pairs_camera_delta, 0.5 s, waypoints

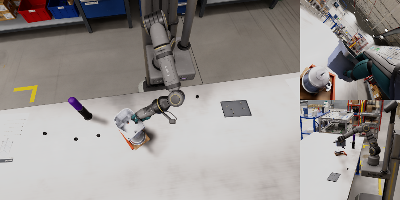R -55 98 762, -38 49 78, -89 3 -45, 2, tips 14 32 104, 18 46 105, 4 48 104. Base. Camera 870, -4 -46 -89

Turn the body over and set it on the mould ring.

position x=+2 y=-1 z=-1 rotation rx=-0.1 ry=-0.3 rz=+0.2 grip=-2 thumb thumb_x=+3 thumb_y=+12 thumb_z=-4 index index_x=+0 index_y=-7 index_z=-2 middle middle_x=+0 middle_y=-3 middle_z=-2 | base forward=+0 left=+0 turn_left=+0.0
